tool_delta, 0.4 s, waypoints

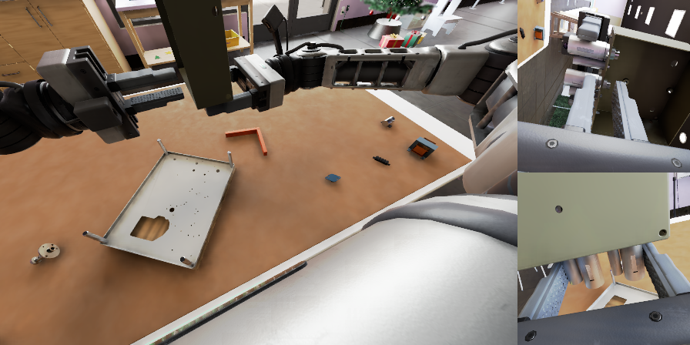R -89 168 284, -90 0 -43, -43 0 90, 74. L -131 142 265, 91 0 42, 1 -100 -1, 18. Base. Head -25 54. Camera 1239, 0 81 59, 100 0 0

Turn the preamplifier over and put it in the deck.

R501500500500500500487 L501499519500502499495 B500500500 E501500
